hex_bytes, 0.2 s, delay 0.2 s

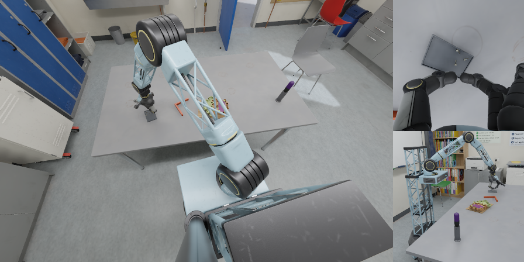R -373 838 661, -15 98 12, -76 -19 63, 6, tips 0 -16 158, 30 125 157, 0 13 160, -30 125 157. Base. Camera 883, 0 88 48, 100 0 0

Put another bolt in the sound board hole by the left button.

8127F08357FF85A8EEF5C800800800800800800800800800800800800800800800
